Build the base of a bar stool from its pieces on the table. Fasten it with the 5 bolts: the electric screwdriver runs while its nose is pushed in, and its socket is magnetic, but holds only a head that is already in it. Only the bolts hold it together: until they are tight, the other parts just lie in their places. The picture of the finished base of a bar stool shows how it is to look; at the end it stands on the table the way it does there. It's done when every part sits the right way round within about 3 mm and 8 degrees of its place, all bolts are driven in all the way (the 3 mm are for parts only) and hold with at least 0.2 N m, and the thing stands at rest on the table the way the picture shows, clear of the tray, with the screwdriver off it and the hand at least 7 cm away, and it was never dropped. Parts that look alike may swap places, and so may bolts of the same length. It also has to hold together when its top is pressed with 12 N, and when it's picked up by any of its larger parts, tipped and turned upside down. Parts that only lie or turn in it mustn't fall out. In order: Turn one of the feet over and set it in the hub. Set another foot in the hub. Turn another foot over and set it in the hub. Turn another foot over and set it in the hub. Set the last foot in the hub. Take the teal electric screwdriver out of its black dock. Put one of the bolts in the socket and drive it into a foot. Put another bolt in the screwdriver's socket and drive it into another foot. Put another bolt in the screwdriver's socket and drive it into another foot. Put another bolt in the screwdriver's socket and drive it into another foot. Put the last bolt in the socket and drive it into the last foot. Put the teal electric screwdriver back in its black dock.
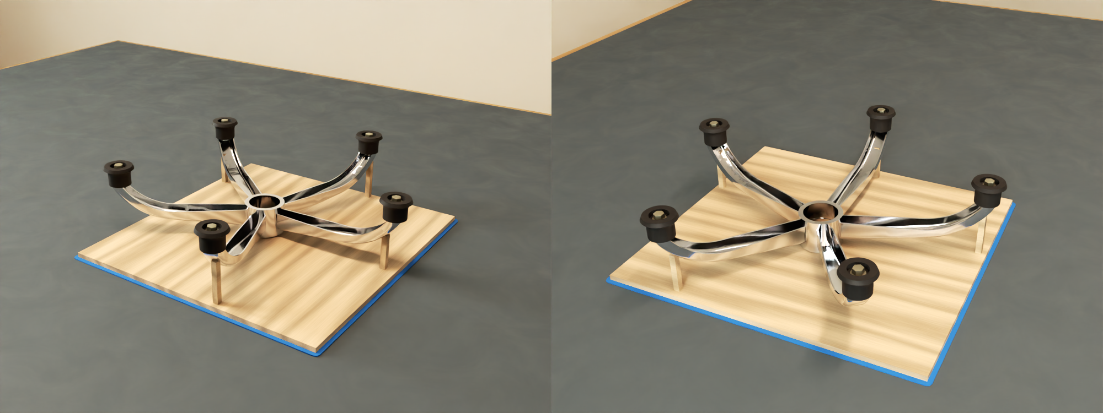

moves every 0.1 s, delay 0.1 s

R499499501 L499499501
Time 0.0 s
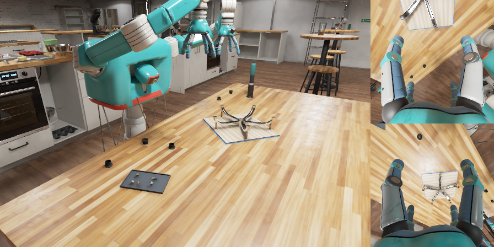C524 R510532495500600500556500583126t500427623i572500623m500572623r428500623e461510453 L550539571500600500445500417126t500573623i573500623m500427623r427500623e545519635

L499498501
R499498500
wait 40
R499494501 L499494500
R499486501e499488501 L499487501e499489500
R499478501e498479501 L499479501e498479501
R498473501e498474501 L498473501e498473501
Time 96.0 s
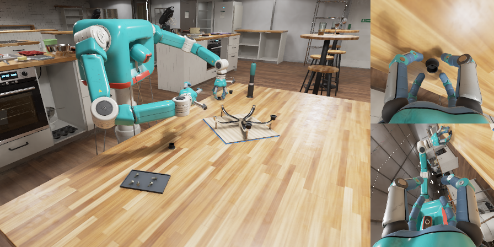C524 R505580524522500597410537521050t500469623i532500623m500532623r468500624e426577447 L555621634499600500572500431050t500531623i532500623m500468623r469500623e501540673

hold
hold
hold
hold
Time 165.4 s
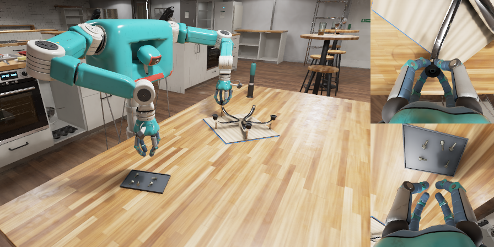C524 R466605427500600500432500573022t500482623i517500623m500518623r482500623e398527421 L549605556500600500519500402017t500514622i513500622m500484622r483500622e553529625

L500504500i486496492m498516492r516496492
L500504500500500499500i486496493m498516492r516496492
L500504499i486496493m498516492r516496492
L500504500i486496493m498516492r516496492
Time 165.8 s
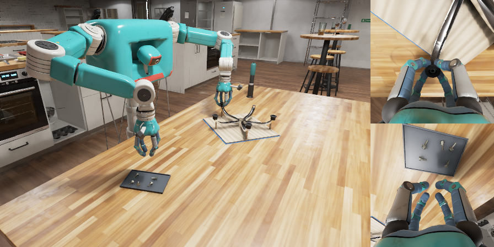C524 R466605427500600500432500573022t500482623i517500623m500518623r482500623e398527421 L549607555500600500519500402017t500514622i513500622m500484622r482500622e553531624

L500504500i486496492m498516492r516496492
L500502500i486496492m497516492r516496492
L500502500i487496493m497515493r516496492
R500499500 L500499500i487496493m497515492r516496492
Li487496493m497515493r516496492
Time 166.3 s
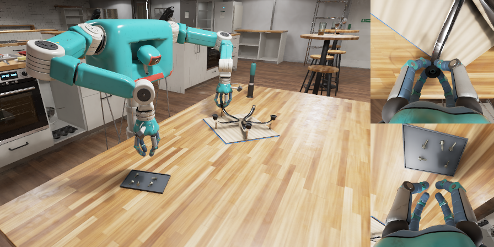C524 R466605427500600500432500573022t500482623i517500623m500518623r482500623e398526421 L549609555501600500519500402017t500514622i512500622m500484622r482500622e553532624

Li487496493m497516492r516496492
Li487496493m497516492r517496492
Li487496493m497516492r517496492
Li487496493m497516492r517496492
Lt499495497i487496493m497515492r517496492
Lt500497499i493498497m498508497r509498497
Lt500500501i499500500m500501500r501500500
Lt500502500i501500500m500499500r499500500
Lt500503500i503500500m500498500r498500500
Lt500504499i504500499m500497499r497500499
Lt500509500i511500500m500492500r492500500
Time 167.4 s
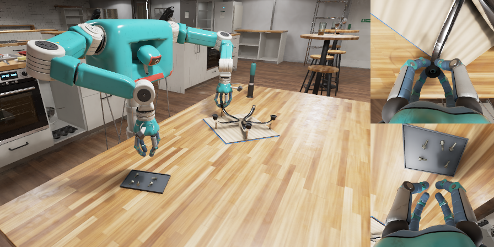C524 R466605427500600500432500573022t500482623i517500623m500518623r482500623e398527421 L549608555500600500519500402021t500516623i514500622m500482623r480500623e553531624

Lt500514500i516500500m500485500r484500500
Lt500512501i514500501m500488501r488500501
Lm500493501r495500501
Lt500503500
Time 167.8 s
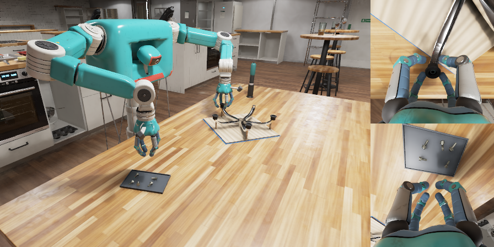C524 R466605427500600500432500573022t500482623i517500623m500518623r482500623e398527421 L549609555500600500519500402045t500528623i527500622m500470623r468500623e553532624

L499496500
L500492501t500501500r501500500
L500489501i501500500
L499488500
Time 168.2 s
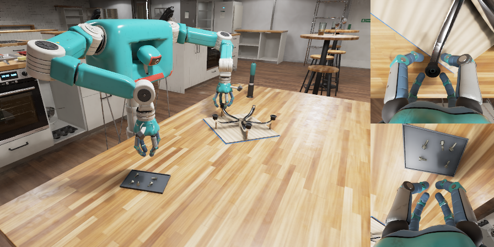C524 R466605427500600500432500573022t500482623i517500623m500518623r482500623e398527421 L549608555500600500519500402050t500531623i531500623m500468623r468500624e553531624

L500490500
hold
hold
hold
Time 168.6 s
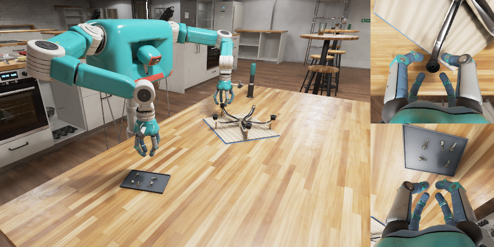C524 R466605427500600500432500573022t500482623i517500623m500518623r482500623e398527421 L549604555500600500519500402050t500532623i531500623m500468623r468500623e553529624

hold
hold
hold
hold
hold
hold
hold
L499498500
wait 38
L499497501
L499494503
L500490507500499500500
L498485515500498500500
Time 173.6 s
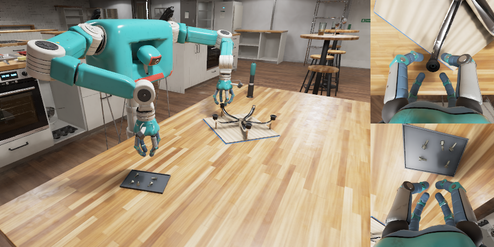C524 R466605427500600500432500573022t500482623i517500623m500518623r482500623e398527421 L549604555501600500519500402050t500532623i531500623m500468623r468500623e553529625

L497481525500496500500
L498483537500495500500
L499487546500494501500
L499491549500494501500
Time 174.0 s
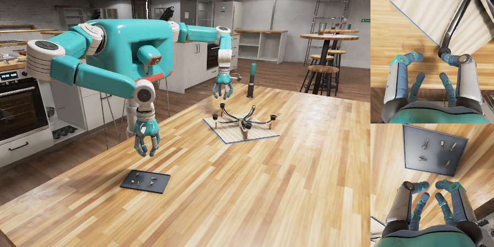C524 R466605427500600500432500573022t500482623i517500623m500518623r482500623e398527422 L549597566501600500524500403050t500532623i531500623m500468623r468500623e552523636

L500495550501494500500
L502498550500494500500
L504500550500494500500
L507500551500495500500
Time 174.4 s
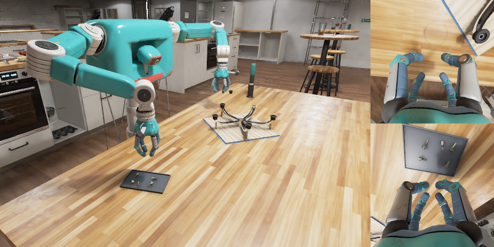C524 R466605427500600500432500573022t500482623i517500623m500518623r482500623e398527421 L549595588500600500533500406050t500532623i531500623m500468623r468500623e544516655

L509501550500495500500
L512501550501495500500
L513501550501495500500
L514502550500495500500
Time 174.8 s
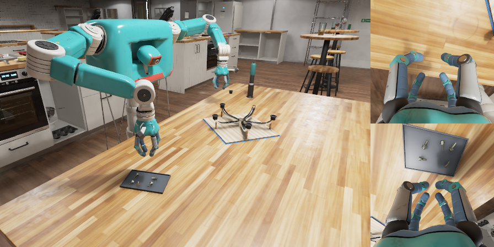C524 R466605427500600500432500573022t500482623i517500623m500518623r482500623e398527421 L553596610500600500540500409050t500532623i531500623m500468623r468500623e532507670

L516503549500495500500
L518503547500495500500
L520504546500495500500
L522504546500495500500
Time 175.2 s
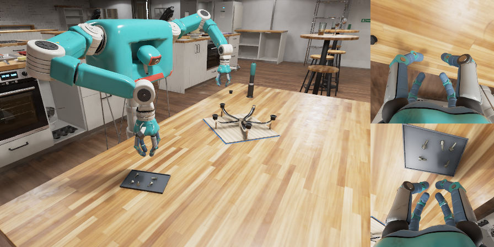C524 R466605427500600500432500573022t500482623i517500623m500518623r482500623e398527421 L560598631500600500547500412050t500532623i531500623m500468623r468500623e523501676

L524504545500495500500
L523504543500495500500
L523506542500495500500
L524507541500495500500
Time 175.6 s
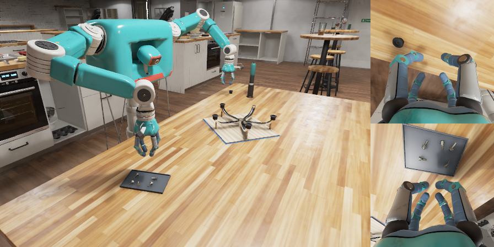C524 R466605427500600500432500573022t500482623i517500623m500518623r482500623e398527421 L570601651499600500554500416050t500532623i531500623m500468623r468500623e522500677

L523509538501495500500
L519512531501496500500
L515513524500497500500e511514494
L510510515500498499500
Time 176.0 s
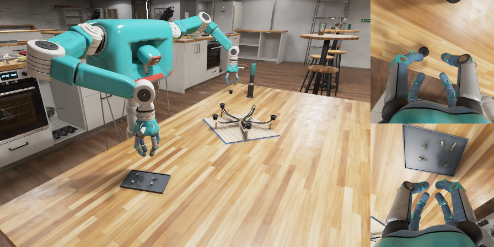C524 R466605427500600500432500573022t500482623i517500623m500518623r482500623e398527421 L579605666499600500560501420050t500532623i531500623m500468623r468500623e525506676

L505506507
L501503503
hold
hold
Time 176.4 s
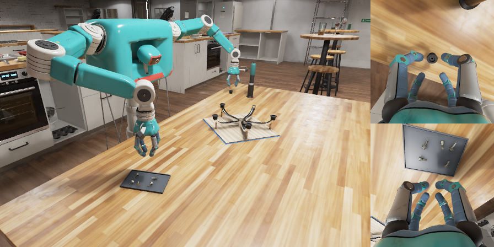C524 R466605427500600500432500573022t500482623i517500623m500518623r482500623e398526422 L583609672499600500562500421050t500532623i531500623m500468623r468500623e528509674

hold
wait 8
L499499500
L498503500
L497508501
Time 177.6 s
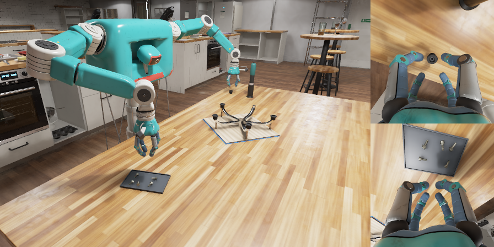C524 R466605427500600500432500573022t500482623i517500623m500518623r482500623e398526422 L583610672500600500562500421050t500532623i531500623m500468623r468500623e528509674

L496514501
L497518501
L498519501
L498518501
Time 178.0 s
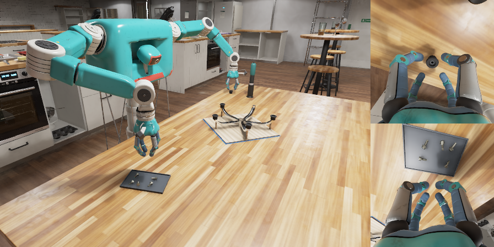C524 R466605427500600500432500573022t500482623i517500623m500518623r482500623e398526422 L582617672500600500561500421050t500532623i531500623m500468623r468500623e529513674

L498513501
L498507500
L499503500
hold
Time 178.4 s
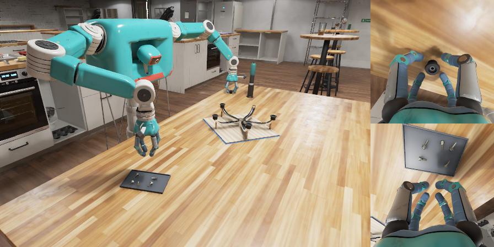C524 R466605427500600500432500573022t500482623i517500623m500518623r482500623e398526422 L581622672500600500562500421050t500532623i531500623m500468623r468500623e530517673

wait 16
Lt500498500i499500500m500502500r502500500
Lt500495500i496500500m500506500r506500500
Lt500495500
Lt500495500i496500500m500506500r506500500
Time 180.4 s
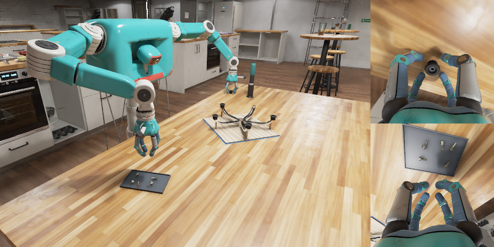C524 R466605427500600500432500573022t500482623i517500623m500518623r482500623e398526422 L581623672500600500562500421047t500530623i531500623m500470623r470500623e530518672

Lt500495500i496500500m500506500r506500500
Lt500495500i496500500m500506500r506500500
Lt500495500i496500500m500506500r506500500
Lt500495500i496500500m500506499r506500499
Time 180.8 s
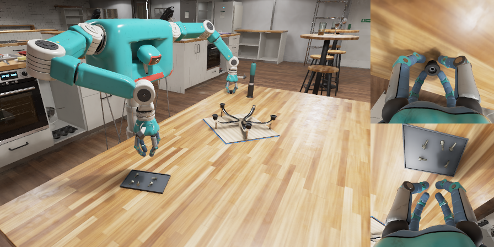C524 R466605427500600500432500573022t500482623i517500623m500518623r482500623e398526422 L581623672500600500562500421033t500524623i526500623m500477624r477500624e530518672

Lt500495500i496500500m500506499r506500499
Lt500495500i496500500m500506500r506500500
Lt500495500i496500500m500503500r505500500
L499495500t500501500i496500500m500499500r499500500
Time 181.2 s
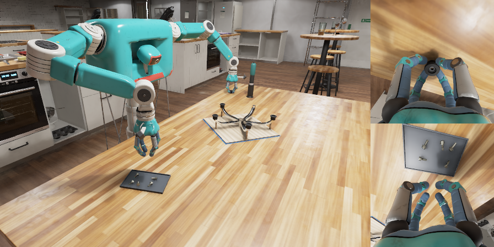C524 R466605427500600500432500573022t500482623i517500623m500518623r482500623e398526422 L581623672500600500562500421023t500518623i522500623m500482623r483500623e530518672

L498492498t500501499i495500500r499500499
L495486494i495500500m500500499
L491479488i495500500
L486476480t500497499i497500498m500505498r505500498
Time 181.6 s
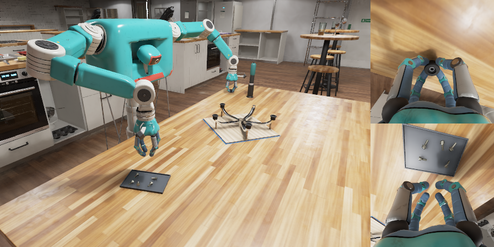C524 R466605427500600500432500573022t500482623i517500623m500518623r482500623e398526422 L580620671500600500561500421024t500519623i518500623m500481623r482500623e529515673

L481476473t500493497i491500495m500511495r511500495
L478479468t500489495i486500492m500517492r517500492
L476483463t500489495i485500492m500516492r517500492
L477487459
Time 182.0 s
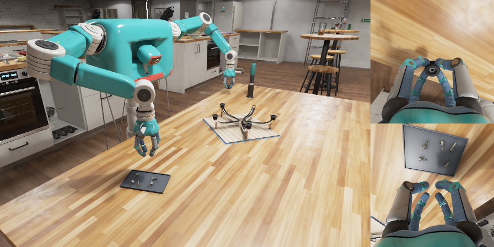C524 R466605427500600500432500573022t500482623i517500623m500518623r482500623e398526422 L573610659500600500561500421019t500516622i515500622m500484622r483500622e525505676

L478488455t500491496
L481489454
L483491454
L487492453
